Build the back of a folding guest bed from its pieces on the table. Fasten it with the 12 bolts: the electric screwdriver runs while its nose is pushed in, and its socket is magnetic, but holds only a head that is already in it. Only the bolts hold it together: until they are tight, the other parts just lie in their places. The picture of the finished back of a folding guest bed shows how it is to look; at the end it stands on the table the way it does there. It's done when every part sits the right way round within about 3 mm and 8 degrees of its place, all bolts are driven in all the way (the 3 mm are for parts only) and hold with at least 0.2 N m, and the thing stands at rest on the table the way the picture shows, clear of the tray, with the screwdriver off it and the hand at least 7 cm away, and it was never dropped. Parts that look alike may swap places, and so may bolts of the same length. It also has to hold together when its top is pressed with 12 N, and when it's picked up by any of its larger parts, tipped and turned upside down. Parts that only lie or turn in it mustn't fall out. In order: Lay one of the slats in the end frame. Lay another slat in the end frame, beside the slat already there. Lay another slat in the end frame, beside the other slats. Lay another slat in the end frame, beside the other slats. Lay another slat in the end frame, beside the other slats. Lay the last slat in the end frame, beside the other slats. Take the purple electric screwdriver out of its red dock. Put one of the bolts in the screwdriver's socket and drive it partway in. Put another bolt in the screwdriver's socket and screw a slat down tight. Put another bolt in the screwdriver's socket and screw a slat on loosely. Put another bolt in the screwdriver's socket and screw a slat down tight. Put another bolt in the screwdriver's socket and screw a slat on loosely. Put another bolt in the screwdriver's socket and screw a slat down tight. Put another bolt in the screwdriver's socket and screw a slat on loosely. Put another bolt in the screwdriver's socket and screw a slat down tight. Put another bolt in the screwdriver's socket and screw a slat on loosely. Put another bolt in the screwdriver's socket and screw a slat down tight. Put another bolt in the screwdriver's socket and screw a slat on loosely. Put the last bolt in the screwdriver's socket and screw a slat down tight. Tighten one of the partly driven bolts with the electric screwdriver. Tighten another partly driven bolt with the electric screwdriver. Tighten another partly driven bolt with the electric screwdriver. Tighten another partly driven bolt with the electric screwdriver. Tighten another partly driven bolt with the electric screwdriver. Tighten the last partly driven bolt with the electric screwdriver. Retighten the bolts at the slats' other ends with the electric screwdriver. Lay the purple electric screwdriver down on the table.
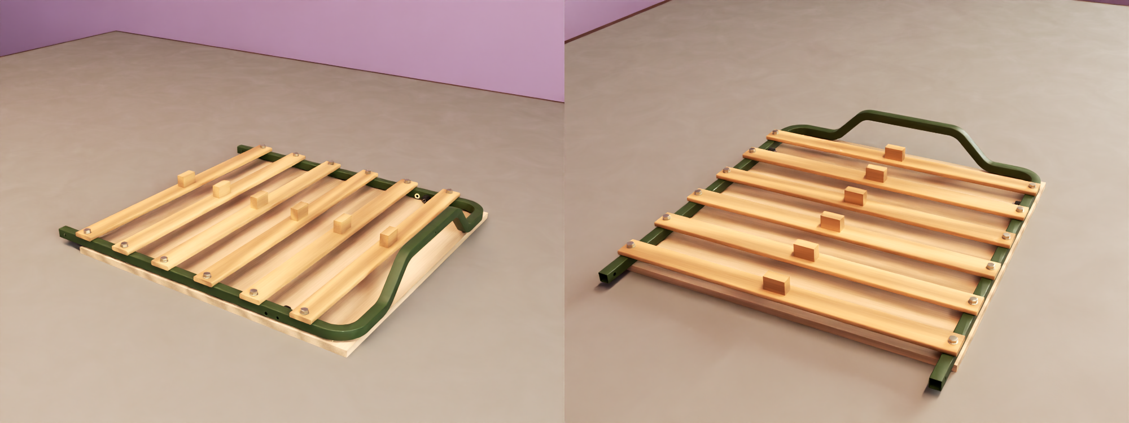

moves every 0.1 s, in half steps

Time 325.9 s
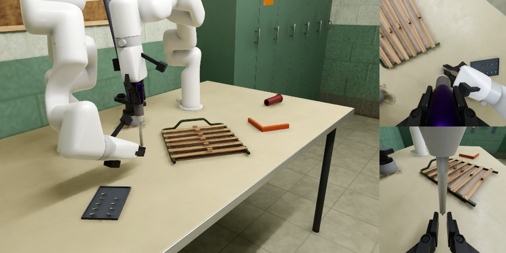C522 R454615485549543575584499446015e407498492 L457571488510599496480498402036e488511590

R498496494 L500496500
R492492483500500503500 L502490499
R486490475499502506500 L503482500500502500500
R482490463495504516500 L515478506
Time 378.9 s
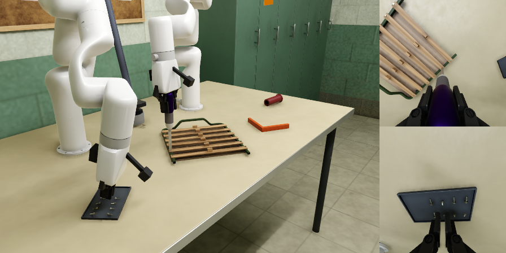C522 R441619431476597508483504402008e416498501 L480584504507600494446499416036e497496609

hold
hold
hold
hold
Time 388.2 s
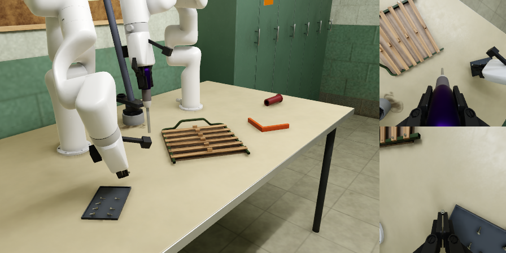C522 R447617455513589544537537415002e405494501 L461562499512598485474489404036e492495611

R521498590534460433500 L470486422521478507500e464582376
R519498586530464431500 L479504443514484505500
R518498585526466429500 L487518460507490502500
R520496578523472432500 L494522479503496500500
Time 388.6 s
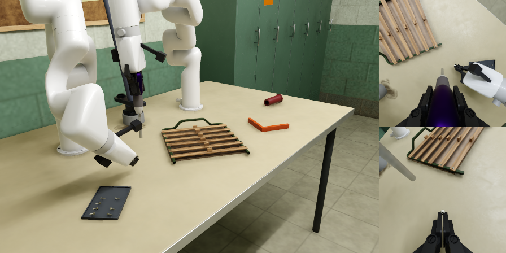C522 R452616473537566566573523436002e404494498 L457565488511599496485498401036e486510591

R516496573520476434500 L501518492
R513496559514484446500 L502508496
R509496541509490463500
R506498524506496478500
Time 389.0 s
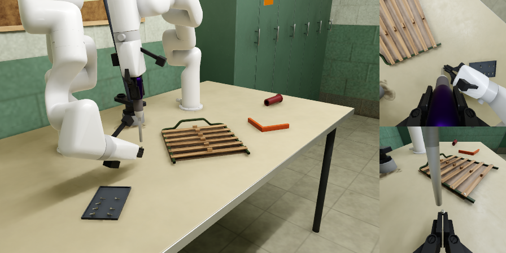C522 R454616483548547574583502445002e406497492 L457567488511599497485498401036e486512590

hold
R498500501502500499500
hold
hold
hold
hold
L500498500
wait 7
L500500500
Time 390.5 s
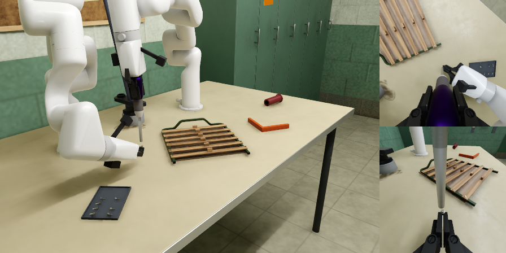C522 R454616484549543575584500445002e406498491 L457567488511599496485498401036e486511590

L500504500500498500500
L502510499500496500500
L503514498500496500500
L502516499500496500500
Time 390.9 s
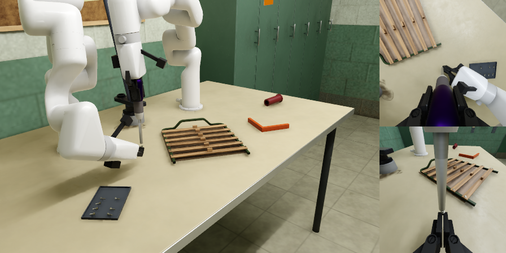C522 R454616484549543575584500445002e406498491 L457569487511599497487498401036e486512590

L502512499
L499506498
L500502500
L500502500
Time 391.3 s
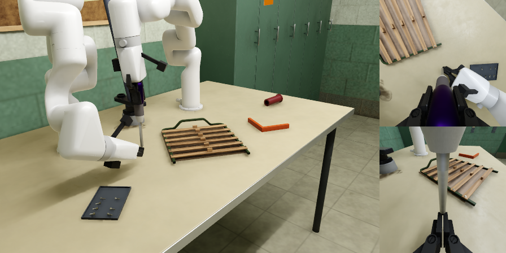C522 R454616484549544575584500445002e406498491 L457571487511599497488498401036e486512589

hold
hold
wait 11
R500500500500500500514
R500500500500500500509
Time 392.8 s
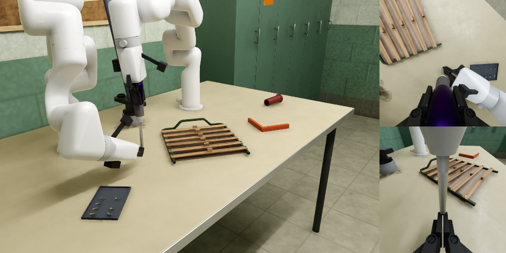C522 R454616484549544575584500445002e406498491 L457571487511599497488498401036e486512589

hold
hold
hold
hold
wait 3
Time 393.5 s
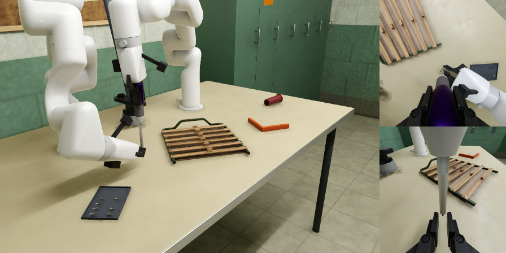C522 R454616484549544575584500445015e406498491 L457571487511599497488498401036e486512590

R499498498
R494496492 L500494500
R488492481 L501486502
R483490468496502508500 L509478505
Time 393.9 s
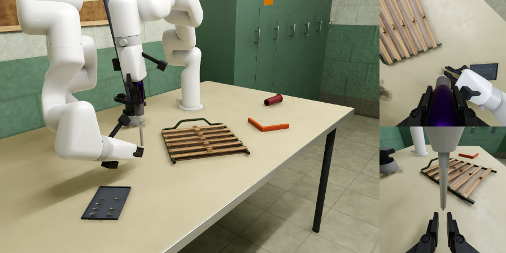C522 R452615482549544575584500445015e406498491 L458570487511599497488498401036e486512590

R480490455493504521500 L523476513500502500500
R477492442488508537494 L543480523500506500500
R473498432482514552500 L561492533500510500500
R473502422474520561500 L579498543500512500500
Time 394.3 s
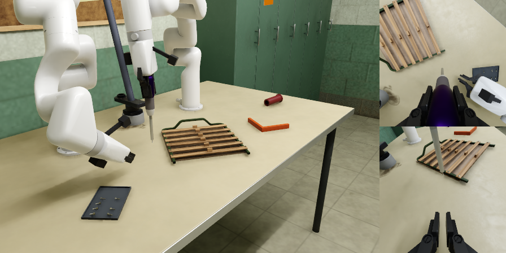C522 R448613471541560568578515440011e402495496 L466567492511599496484498401036e490505596

R469506421470524566500 L592502550501514502500
R470504419467528566500 L594504553501516502500
R469504418463532564500 L594504553500516500500
R470504419463534559500 L589504550500514500500
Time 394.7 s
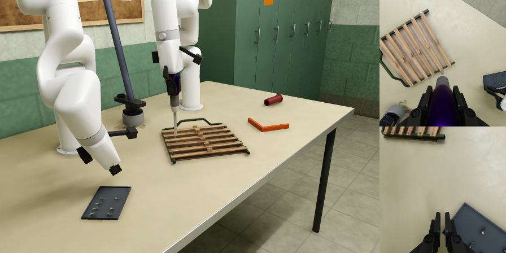C522 R440614452514589543547532418008e400492502 L487568503510599495471498404036e497496610

R469504421459534557500 L592506550502514499500
R470504422455534553500 L596508549502514499500
R471504424454534548500 L596506549500514500500
R474508434458530540500 L599504550500514500500
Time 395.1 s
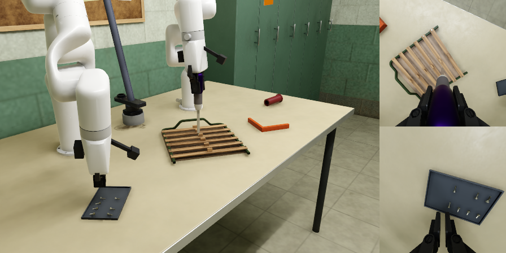C522 R433615436486598515515517403008e402492503 L508570513510599494462498408036e500491621

R479514450466524531500e532508498 L599504552500514500500
R484520469476516521500 L594506553500514500500
R491520485 L593506554500514500500
R492516493495502504500 L588510551500514500500
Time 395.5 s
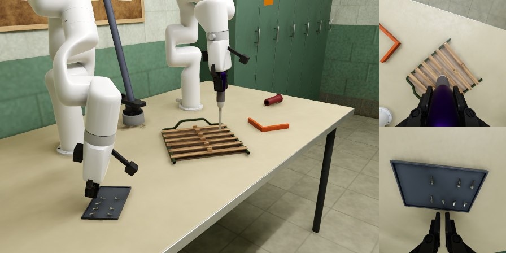C522 R430618431475597504504505400008e407494502 L528572525509599493452498412036e501489630

L580512541502512499500
L569516533502510499500
L548520523500508500500
L527520512
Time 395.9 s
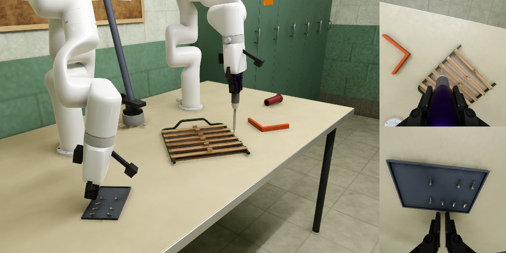C522 R430619431475597503504504400008e408495501 L541576531508599493446498416036e502489632

L512518503
L503512500
L501506502
hold
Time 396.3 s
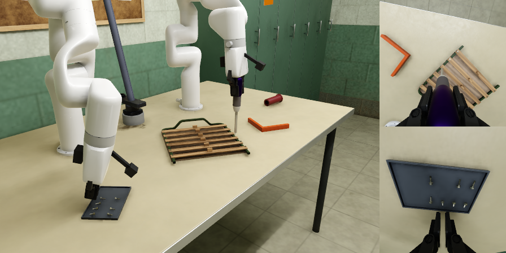C522 R430619431475597503504504400008e408495502 L542579531508599493446498416036e502489631

hold
hold
hold
hold
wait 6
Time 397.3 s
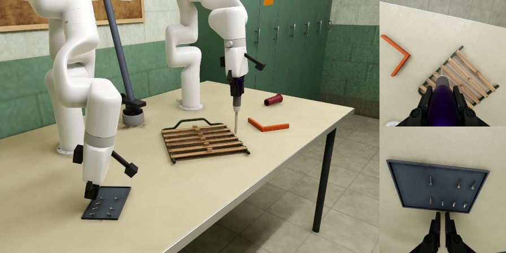C522 R430619431475597503504504400008e408495502 L542579531509599493446498416036e502489631

hold
hold
hold
hold
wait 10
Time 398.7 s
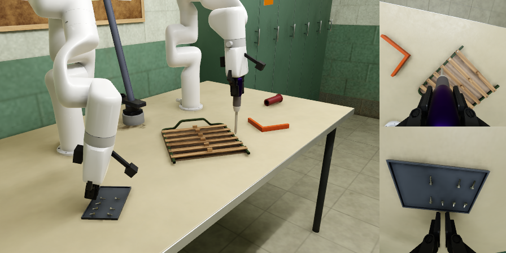C522 R430619431475597503504504400008e408495502 L542579531508599493446498416036e502489631

hold
hold
hold
hold
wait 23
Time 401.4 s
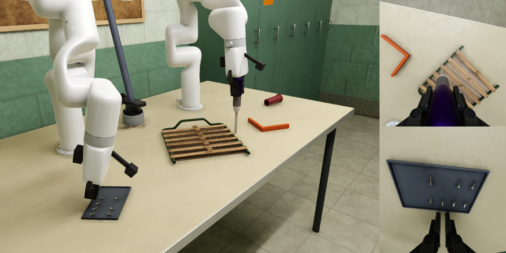C522 R430619431475597503504504400008e408495502 L542579531508599493446498416036e502489631

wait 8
L502502499
L503504498
L504506499
L504504499
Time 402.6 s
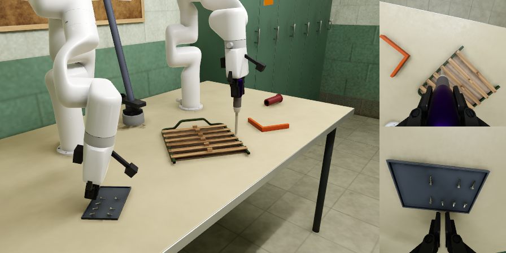C522 R430619431475597503504504400008e408495502 L543580531509599493446498416036e503489631

L500504500
L498504501
L499502498
L500500500
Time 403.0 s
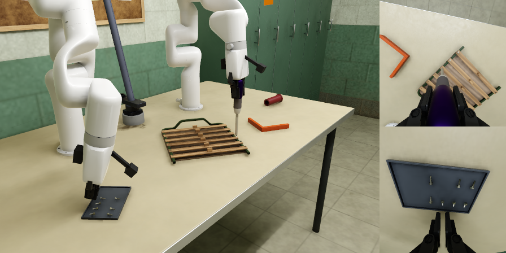C522 R430619431475597503504504400008e408495502 L543581530509599493446498416036e503489630

hold
hold
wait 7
L499500498
hold
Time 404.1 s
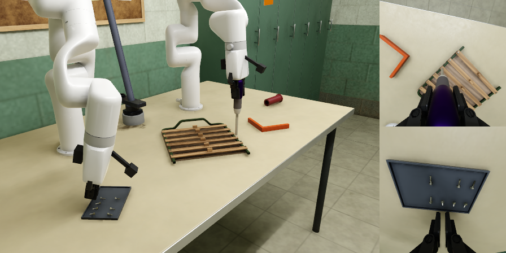C522 R430619431475597503504504400008e408495502 L543581531509599493446498416036e503489630

L499502498
hold
L500502500
hold
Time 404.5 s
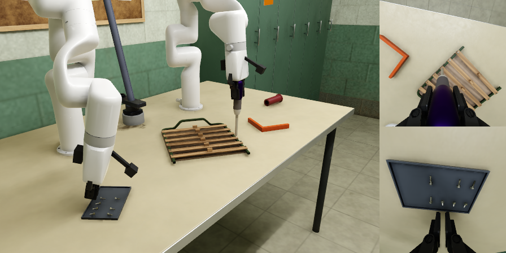C522 R430619431475597503504504400008e408495502 L542582530509599493446498416036e503489630

L502500499
L503500500
L502500503
hold
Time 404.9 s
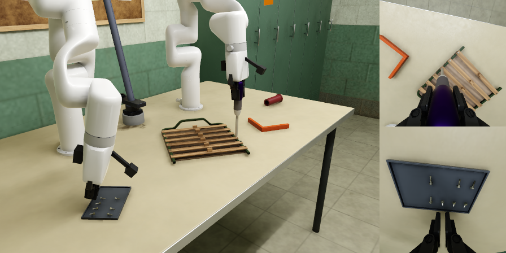C522 R430619431475597503504504400008e408495502 L543582530508599493446498416036e503490630

L498498504
L496498501
L496498498
hold
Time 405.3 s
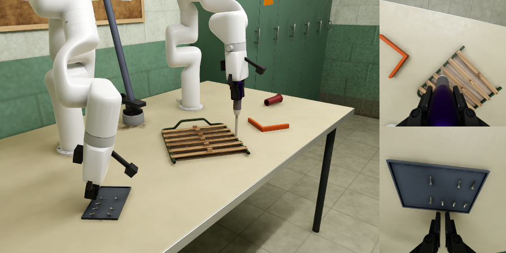C522 R430619431475597503504504400008e408495502 L542582531509599493446498416036e503489630

L500500497
hold
L502498499
hold
L501500502
hold
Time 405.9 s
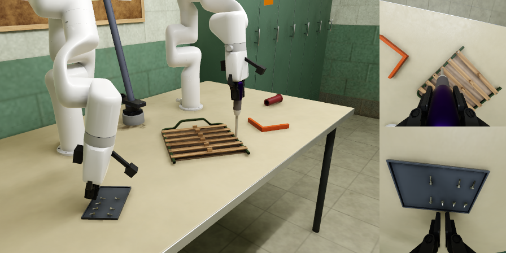C522 R430619431475597503504504400008e408495502 L543582530508599493446498416036e503490630

hold
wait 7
L501496502
L500494503
hold
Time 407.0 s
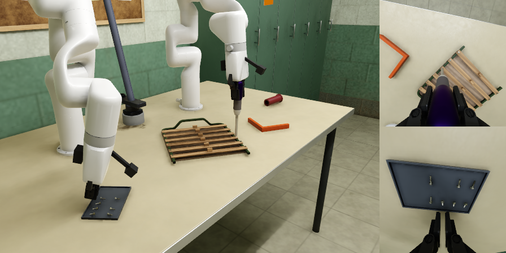C522 R430619431475597503504504400008e408495502 L543582531508599493446498416036e503489630

hold
hold
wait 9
L502498499
hold
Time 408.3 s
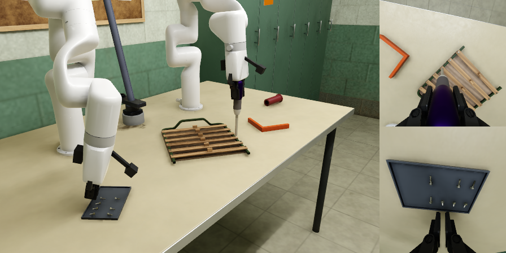C522 R430619431475597503504504400008e408495502 L543582531509599493446498416036e503489630

hold
L502500499
hold
hold
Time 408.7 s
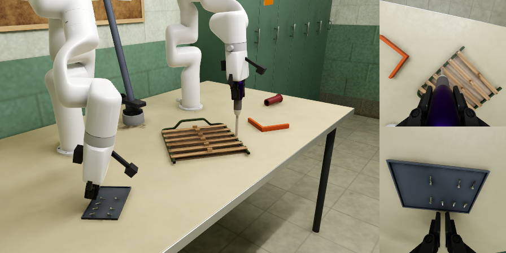C522 R430619431475597503504504400008e408495502 L543582530508599493446498416036e503490630

hold
L500498503
hold
L498500501
L496500498
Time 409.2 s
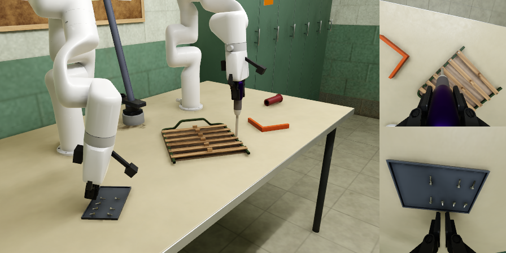C522 R430619431475597503504504400008e408495502 L543582531509599493446498416036e503489630

L498500497
L498500497500502500500
L502500499
hold
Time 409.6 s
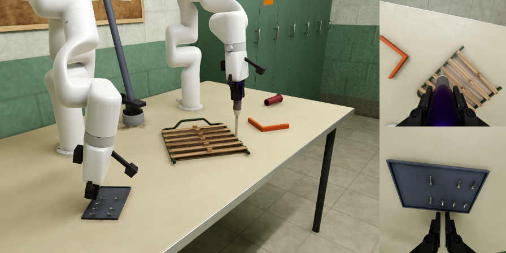C522 R430619431475597503504504400008e408495502 L542582530509599493446498416036e503490630

L501500502
L502500503
hold
hold
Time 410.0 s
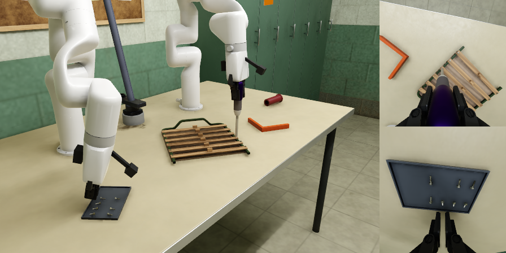C522 R430619431475597503504504400008e408495502 L543582531508599492446498416036e503489630

hold
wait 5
L500502500
L500506500
L500510500
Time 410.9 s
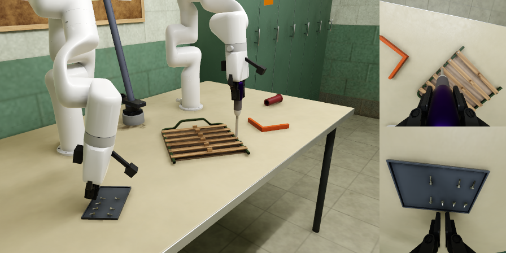C522 R430619431475597503504504400008e408495502 L543582530508599492446498416036e503490630

L501512502
L500512503
L498512504
L497512502
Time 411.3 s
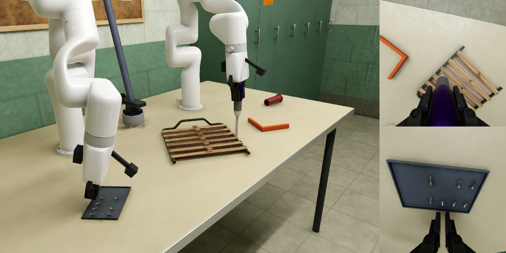C522 R430619431475597503504504400008e408495502 L543583530508599492446498416036e503490630

L497510500
hold
L499510498
L500510500
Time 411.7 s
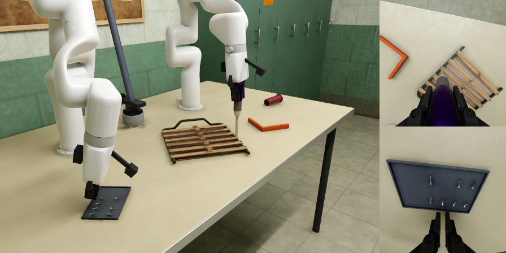C522 R430619431475597503504504400008e408495502 L543583530509599493446499416036e503490629

L501510502
hold
hold
L500510503
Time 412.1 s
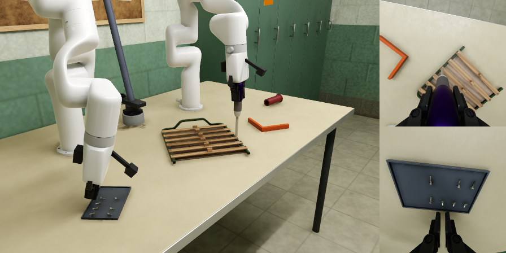C522 R430619431475597503504504400008e408495502 L543583530508599493446498416036e503490629

hold
hold
hold
hold
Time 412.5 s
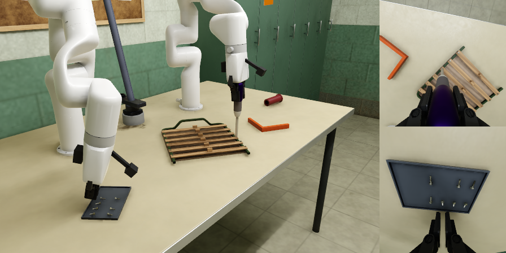C522 R430619431475597503504504400008e408495502 L543583530508599493446498416036e503490629

hold
L498506501
L500500503
L501496502
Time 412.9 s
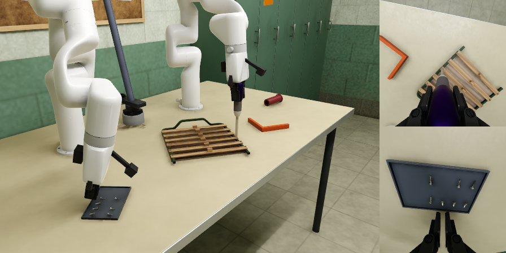C522 R430619431475597503504504400008e408495502 L543583530508599492446498416036e503490630

L501500502
hold
hold
hold
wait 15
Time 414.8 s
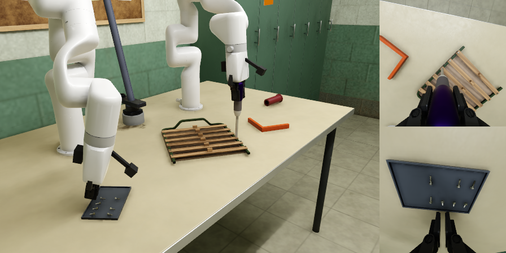C522 R430619431475597503504504400008e408495502 L543583531508599492446498416036e503490630

R500502500 L502500499503500500500
R501504502 L505500494505500504500
R500510503498498501500 L513500485512500509500
R501514502 L523502474518500517500
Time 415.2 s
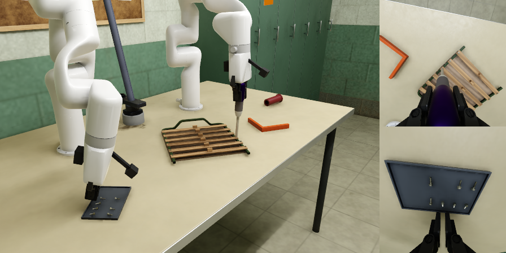C522 R430620431474597502505503400008e408495501 L545583528504600498445500416036e505490626

R500518503500498500500 L533506464524500522500
R498518501 L537510459527500525500
R498518501 L540514457528500526500
R501512502 L538516461523498523500
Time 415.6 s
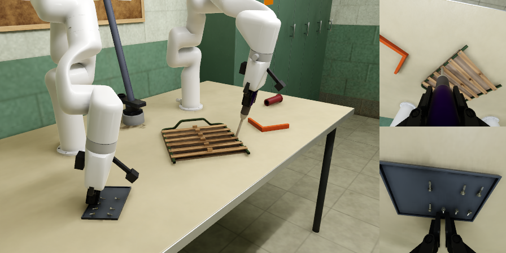C522 R430624431475597502505504400008e410496500 L552585520484597520445508417036e516501604

R502508499 L530512467519498518500
R500506500 L520504474511500511500
R500504500500500500492 L511494484505500506500
L504484492501500502500
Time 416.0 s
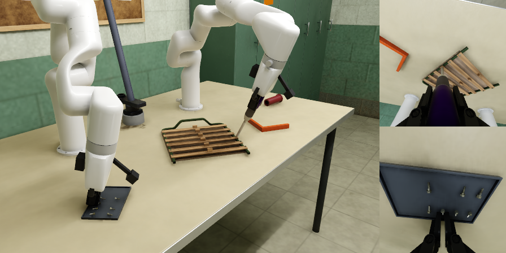C522 R431625431475597502505503400004e411496500 L556586516476593527445510417036e524515591

L497482500
L496482501
L497486500
hold
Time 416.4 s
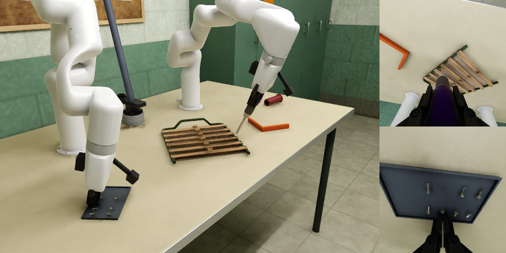C522 R431625431475597502505503400002e411496499 L555583516476593528445511417036e524515591

L500496500
hold
hold
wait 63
R498498501 L496494498
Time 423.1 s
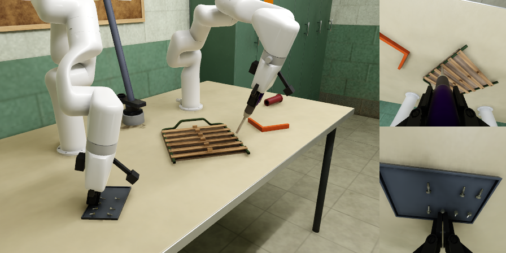C522 R431625431475597502505503400002e411496499 L555583516476593528445510417036e524515591

R500490503 L490488497
R502478506503498498500 L474482492496502498500
R507470509506496495500 L455478487495502496500
R511470524516490488500 L430478481494502495500
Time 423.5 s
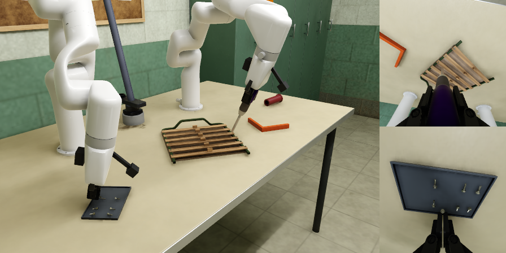C522 R431621432476597504506505400002e408495501 L550580514478594526444509418036e521512593

R518476547527482479500 L414478478492502493500
R525486564535474467500 L402476472490502490500
R531496579542468457500 L401476470490502490500
R536500586545464450500 L400478472489502493500
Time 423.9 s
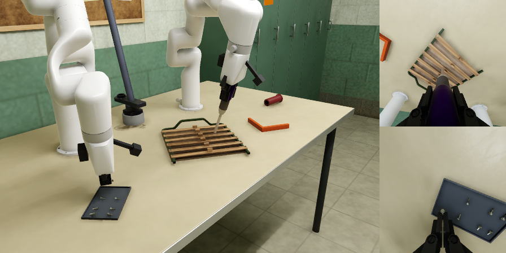C522 R437618447499596527532526409002e402492503 L528575509484597519443507418036e512505598

R539500586544464446500 L405476472489502493500
R540496588540466441500 L402474472488502491500
R539494589539470439500 L398476473490504490500
R537494590535472435500 L399480474491504492500
